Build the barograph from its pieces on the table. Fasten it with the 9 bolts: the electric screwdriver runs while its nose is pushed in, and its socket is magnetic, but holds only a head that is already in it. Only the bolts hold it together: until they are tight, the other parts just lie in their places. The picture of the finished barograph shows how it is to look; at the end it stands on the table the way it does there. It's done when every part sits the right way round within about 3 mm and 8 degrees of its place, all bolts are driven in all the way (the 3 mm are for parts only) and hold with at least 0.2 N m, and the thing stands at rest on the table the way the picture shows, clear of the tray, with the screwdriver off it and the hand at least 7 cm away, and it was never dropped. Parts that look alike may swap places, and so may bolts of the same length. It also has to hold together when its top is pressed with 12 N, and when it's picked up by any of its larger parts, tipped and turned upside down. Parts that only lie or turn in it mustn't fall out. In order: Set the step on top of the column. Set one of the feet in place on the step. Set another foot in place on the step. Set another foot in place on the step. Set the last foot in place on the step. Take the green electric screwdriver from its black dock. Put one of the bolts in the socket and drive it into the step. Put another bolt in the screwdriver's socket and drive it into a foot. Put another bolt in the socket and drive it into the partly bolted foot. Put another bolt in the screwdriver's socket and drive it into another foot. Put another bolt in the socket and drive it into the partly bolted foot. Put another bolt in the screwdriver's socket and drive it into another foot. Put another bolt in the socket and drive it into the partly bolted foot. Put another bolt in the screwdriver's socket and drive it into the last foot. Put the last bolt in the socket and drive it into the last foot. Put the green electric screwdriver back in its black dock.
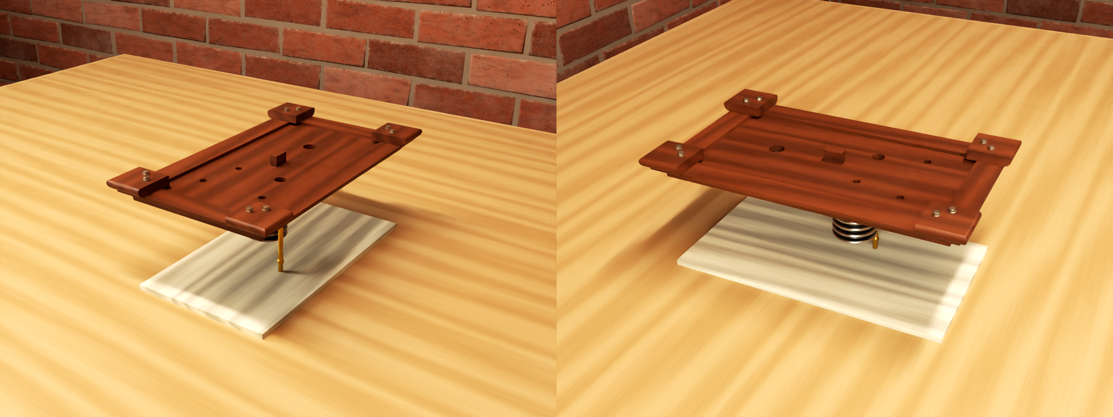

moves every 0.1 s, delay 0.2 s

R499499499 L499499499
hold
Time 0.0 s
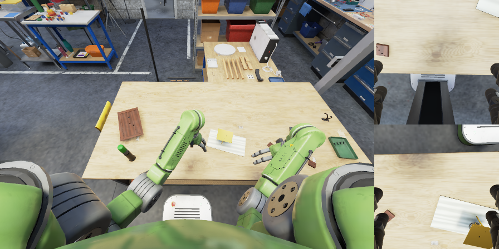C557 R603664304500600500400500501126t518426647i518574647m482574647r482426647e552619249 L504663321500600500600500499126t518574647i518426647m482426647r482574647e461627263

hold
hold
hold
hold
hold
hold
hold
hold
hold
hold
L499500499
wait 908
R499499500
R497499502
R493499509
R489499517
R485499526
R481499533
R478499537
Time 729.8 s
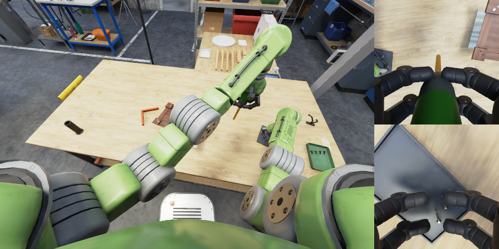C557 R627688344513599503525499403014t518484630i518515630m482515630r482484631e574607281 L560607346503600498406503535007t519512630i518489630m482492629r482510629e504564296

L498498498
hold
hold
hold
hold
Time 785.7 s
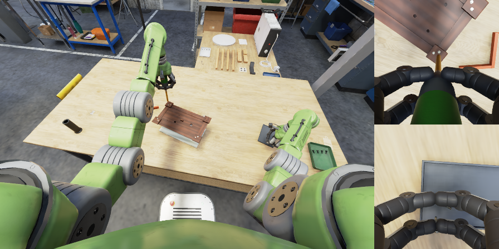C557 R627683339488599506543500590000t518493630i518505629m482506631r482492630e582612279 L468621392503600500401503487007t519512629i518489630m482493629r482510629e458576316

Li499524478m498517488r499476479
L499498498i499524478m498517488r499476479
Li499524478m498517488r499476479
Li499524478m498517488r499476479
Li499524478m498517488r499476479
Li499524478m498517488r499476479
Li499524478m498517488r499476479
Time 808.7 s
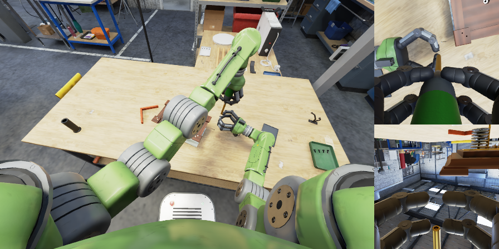C557 R544648361418500558442499418012t518486630i518514631m482514631r482486631e556634259 L546614360503600498425504566006t519511629i518489630m482493629r482510629e497571303

R514499488 L498492498
R516499488497500501500 L492492499
R515500490493500502500 L482495499
R513501493486501505500 L470501500500500499500
R513503496478502507500 L459509501
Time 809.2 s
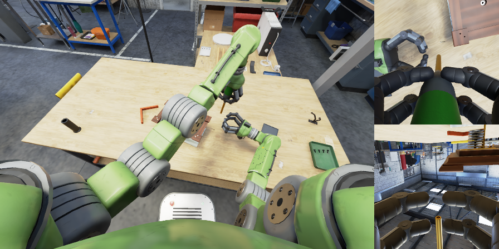C557 R552648355419503558442491419013t518486630i518514631m482514631r482486631e557634258 L541612360503600498425504566006t519511629i518489630m482493629r482510629e495570303

R515504497471503509500 L461516500
R517504497466504511500 L472518500500500500500
R519505497464506512500 L485516500
R521506496464508512500 L495511499
R521506496464510511500 L499505499
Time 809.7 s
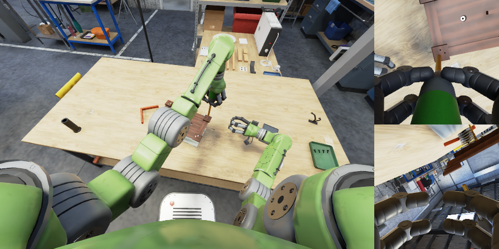C557 R562652354421519558443443441013t518486630i518514631m482514631r482486631e561630259 L527620361504600499425504566006t519511629i518489630m482493629r482510629e485581300

R520505496465512511500
R519505496465514511500
R518504497466515511500
R518504497467516511500 L498498498
R519506497467517510500
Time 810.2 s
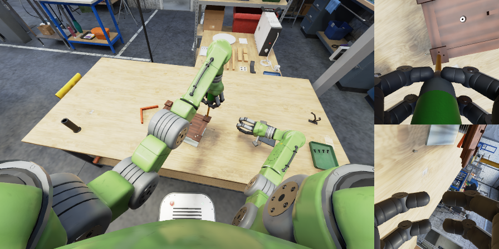C557 R574656353429543555456411512013t518486630i518514631m482514631r482485631e565625262 L527621361504600498425504566006t519511629i518489630m482493629r482510629e485582300

R520506497468519510500
R520505497468521510500
R519505496469523509500
R518505496470524508500
R518505497471525508500
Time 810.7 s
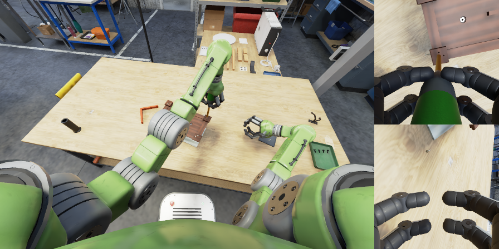C557 R585660351438560550486428569013t518486630i518514631m482514631r482485631e569619265 L527621361504600498425504566006t519511629i518489630m482493629r482510629e485582300

R519505497472526508500
R519506496473527507500
R519506497475528506500
R519506497476530505500
R519505496476531504500i500501500
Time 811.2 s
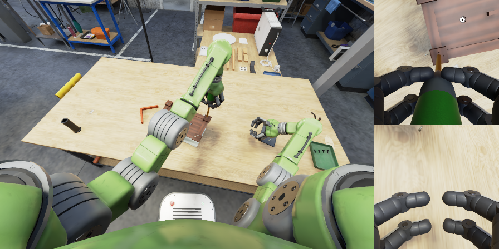C557 R597666349452578541542478588013t518486630i518514631m482514631r482485631e572613268 L527621361504600498425504566006t519511629i518489630m482493629r482510629e485582300

R518505496477532504500t500499500m500501500r500499500
R518505497479532503500
R519506497480533502500
R519506497482534502500
R518505497483535501500
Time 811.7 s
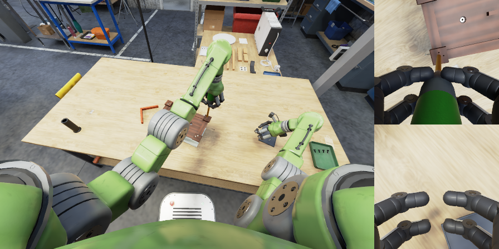C557 R608669347467589531583511555014t518485630i518515631m482515631r482485631e575607272 L527621361504600498425504566006t519511629i518489630m482493629r482510629e485582300

R518505497484536500500
R519506497485536499500e503499508
R519506496486536498500
R519505497488537497500
R518505497489538496500e502503509
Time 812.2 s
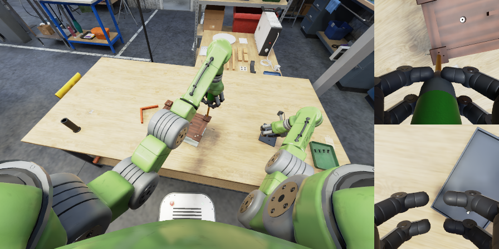C557 R620672345486597518596518478014t518485630i518515631m482515631r482485631e577603276 L527620361504600498425504566006t519511629i518489630m482493629r482510629e485581300

R517507496491537495500 Le500497501
R518506497492536494500
R517504498494533494500e504499510
R513505497496527495500e503507508 Lt499490493
R508505498498519496500
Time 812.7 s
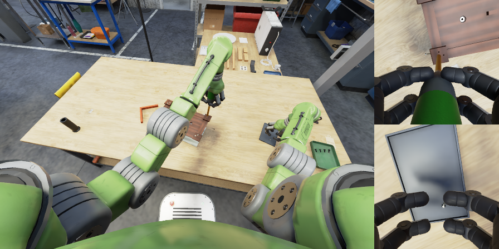C557 R630675344502600507566504425014t518485630i518515631m482515631r482485631e579601281 L527619361504600498425504566006t519511629i518489630m482493629r482510629e484579299

R504506499499511497500
R501508499499505498500
R500508498
R500504499
hold
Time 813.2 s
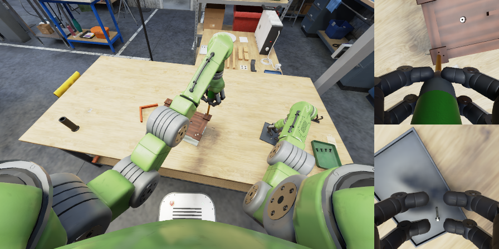C557 R633678344507600503549499413014t518485630i518515631m482515631r482485631e580602283 L527617361504600498425504566006t519512629i518489630m482493629r482510629e484578299

hold
hold
hold
hold
hold
hold
hold
hold
hold
hold
hold
hold
hold
hold
hold
hold
hold
hold
hold
hold
hold
hold
hold
hold
hold
hold
Lr500477482
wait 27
Lt500489492
hold
hold
hold
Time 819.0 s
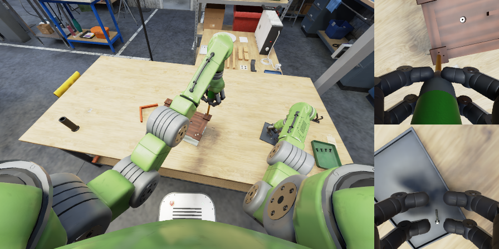C557 R633678344508600504550499413014t518485630i518515631m482515631r482485631e580602283 L527617361504600498425504566006t519511629i518489630m482493629r482510629e484578299

Lt499490493
hold
hold
hold
hold
hold
hold
hold
hold
hold
hold
hold
hold
hold
hold
hold
hold
hold
hold
hold
hold
hold
hold
hold
hold
hold
hold
hold
hold
hold
hold
hold
hold
hold
hold
hold
hold
hold
hold
hold
hold
Lm500517487
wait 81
Lm500517488
hold
hold
hold
hold
hold
hold
hold
hold
hold
hold
hold
hold
hold
hold
hold
hold
hold
hold
hold
hold
hold
hold
hold
hold
hold
hold
hold
hold
hold
hold
hold
hold
hold
hold
hold
hold
hold
hold
hold
hold
hold
hold
hold
hold
hold
hold
Lt499489492
hold
hold
Lt500489492
hold
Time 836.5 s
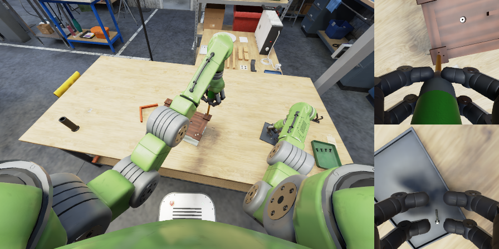C557 R633678344508600504550499413014t518485630i518515631m482515631r482485631e580602283 L527617361504600498425504566006t519512629i518489630m482493629r482510629e484578299

hold
hold
R499500499t500501500i500499500m500499500r500501500
R498502499500498500500
R498504499500497500500e500508500
R498507499501497500500t500502499i500496498m500496498r500504498
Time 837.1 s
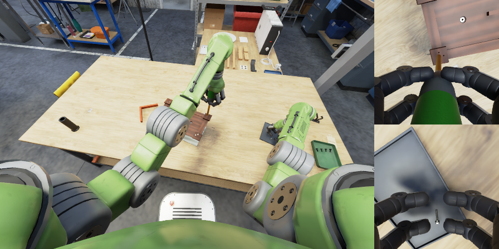C557 R633679344507600503551499414013t518485630i518515631m482515631r482485631e580603283 L527617361504600498425504566006t519511629i518489630m482493629r482510629e485578300

R499508499501497500500t500504498i500493497m500493497r500507497
R500505499t500505498i500493497m500493497r500507497e501507501
R499504498t500499501i500502501m500502501r500498501
Rt500498502m500504502
hold
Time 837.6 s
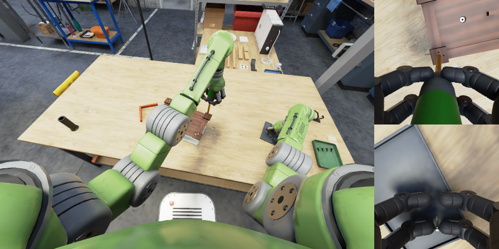C557 R633680344507600505554500416003t518489629i518509628m482509628r482491628e579605282 L527615361504600498425504566006t519511629i518489630m482493629r482510629e485576300

Rt500501500i500500501m500501501r500500501
Rt500506500i500496501m500496501r500504501
hold
Ri500495500m500495500r500505500
Rt500504500i500495500m500495500r500505500
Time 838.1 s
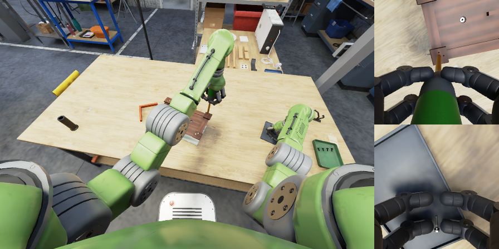C557 R633680344507600505554500416001t518492630i518510631m482509630r482490630e580605282 L527615361504600498425504566006t519511629i518489630m482493629r482510629e485576300

Ri500496500m500496500r500505500
Rt500500499i500498498m500498499r500502499
Rt500501497i500495496m500496497r500504497
hold
hold
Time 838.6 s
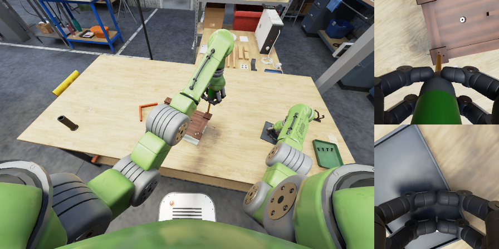C557 R633680344507600505554500416000t518493630i518506630m482507630r482493630e580604282 L527615361504600498425504566006t519511629i518489630m482493629r482510629e485576300

R499496499t500502499m500495497r500505497
R498491499t500503499i500495498m500494497
R498487499i500495497m500494497r500506497e499501500
R499485498t500503498
R499488499
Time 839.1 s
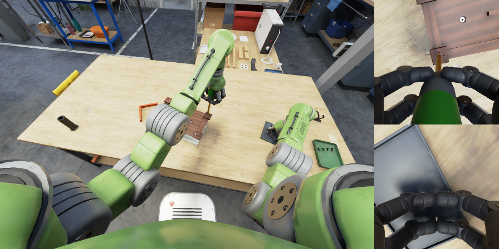C557 R633676344507600505554500416000t518494630i518506630m482506630r482493630e579604282 L527614361504600498425504566006t519511629i518489630m482493629r482510629e485575300

R499493499
hold
hold
hold
hold
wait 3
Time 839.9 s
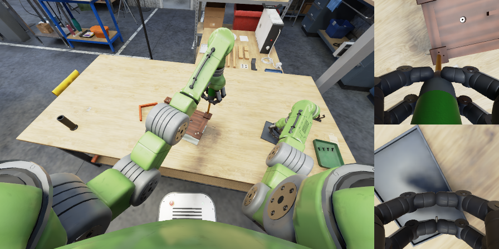C557 R633673344507600505554500416000t518494629i518506629m482506630r482493630e579603282 L527614361504600498425504566006t519511629i518489630m482493629r482510629e485575300

hold
hold
hold
hold
hold
hold
Lt499490493
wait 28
R499499499500499500500 L500498499500499499500
R498498499500498500500 L505496499500497500500
R496497500501494501500 L514492499500492500500
R492497500502487502500e499505498 L529486498500485500500
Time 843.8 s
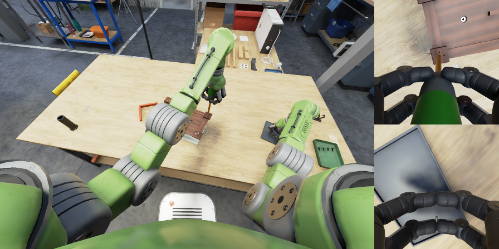C557 R632673344507600505556500417000t518494629i518506629m482506630r482493630e579603281 L529613361504600498423504563006t519512629i518489630m482493629r482510629e485574300

R488496500503480503500 L538483498500480500500e526478509
R483494501505472505500 L538485498500480500500
R479492503507466505500 L529491498501485500500
R477492503508462505500 L514501498501492499500
R476492503510461504500 L503507498501497499500
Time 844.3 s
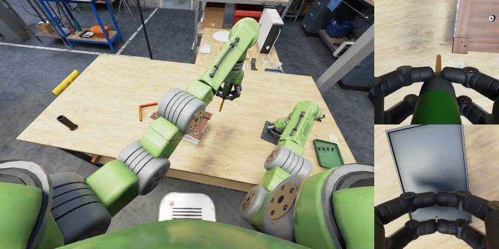C557 R625671345497599513585510448000t518494629i518506629m482506630r482493630e576605278 L545608361503600498408504538006t519512629i518489630m482493629r482510629e496563303

R476492503512462503500
R476492503513462502500 L499500498
R477492502515462502500e498509495
R477493502516463501500
R478493502517464499500
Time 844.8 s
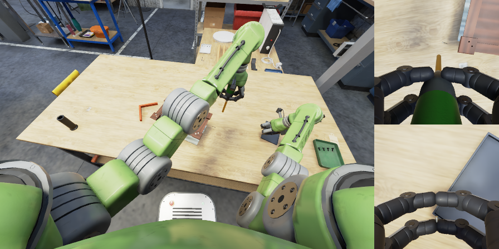C557 R612666348478594526596517521000t518494629i518506629m482506630r482493630e574608274 L547610361504600499407504536006t519512629i518489630m482493629r482510629e497565303

R477492503519464498500
R476493502520465498500
R477493502521466497500
R477493503523467496500
R477493503524468495500
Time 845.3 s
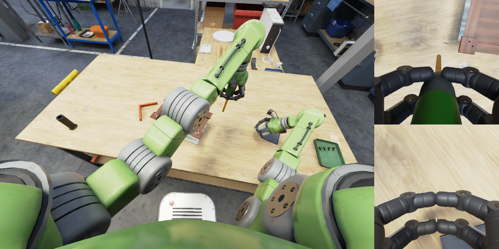C557 R598662351459582539556489582000t518494629i518506629m482506630r482493630e572612270 L547609361504600499407504536006t519512629i518489630m482493629r482510629e497564303

R477493502525469495500 Lt499489492
R477493502526471494500
R476494503528472493500
R476494503529473492500
R476493503530474492500
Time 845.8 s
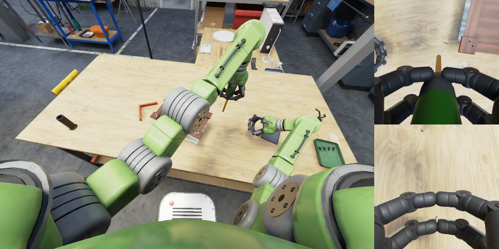C557 R585658353443567548501442582000t518494629i518506629m482506630r482493630e568618266 L547609361504600499407504536006t519512630i518489630m482493629r482510629e497564303

R476493503531475491500
R476493503532477490500
R476494503532479490500
R476494503533480489500
R476494503535482489500
